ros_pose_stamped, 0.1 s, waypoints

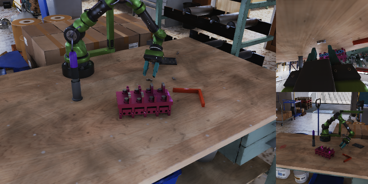R 278 271 39, 43 -56 -71, 79 61 0, 40. Camera 1270 -463 631, -72 49 -49, 55 84 2
pose: {position: {x: 0.2777, y: 0.2714, z: 0.0390}, orientation: {x: 0.409, y: 0.829, z: -0.170, w: 0.341}}
gripper: {position: 0.0401}

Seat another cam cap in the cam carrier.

pose: {position: {x: 0.2787, y: 0.2726, z: 0.0261}, orientation: {x: 0.411, y: 0.829, z: -0.172, w: 0.339}}
